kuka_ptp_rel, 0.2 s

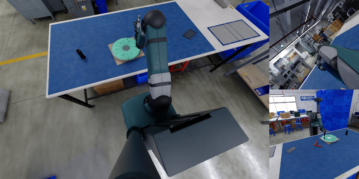R joints 10 50 99 -63 89, 785 -95 217, 89 45 3, 45 -89 4, 0, tips 66 95 80, 22 42 76, 5 42 77. Torso joints 567. Base. Camera -8 155 733, 34 -12 -93, -33 -95 0

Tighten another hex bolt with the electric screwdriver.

PTP_REL {A1 0.02, A2 0.11, A3 -0.04, A4 -0.06, A5 0.01}
